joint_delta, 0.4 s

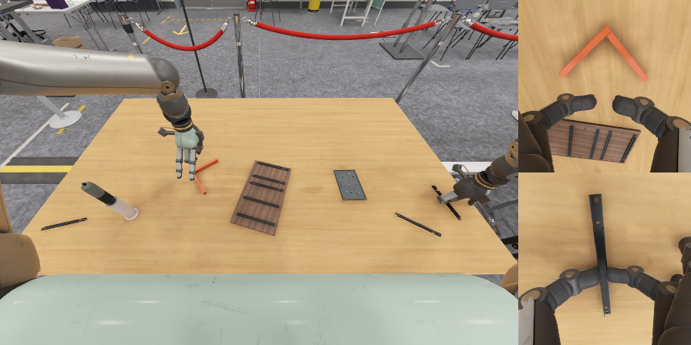R joints 79 68 -109 39 -65 16 149, 430 -752 4, 1 -6 -100, 13 -99 6, 4, tips 0 -13 129, 23 85 142, 0 8 131, -23 86 142. L joints 113 35 -126 97 -66 16 -41, 558 234 132, 0 0 -100, 98 -17 0, 16, tips 0 17 129, 23 -102 129, 0 -16 130, -23 -102 129. Torso joints 689. Base. Head 0 55. Camera 127 -2 645, 57 0 -82, 0 -100 0

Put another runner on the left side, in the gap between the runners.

R509503500502488502493496t500504498i500494503m500493497r500502498 L500500500500500500500499t500500500i500500500m500500500r500501500 B500500500
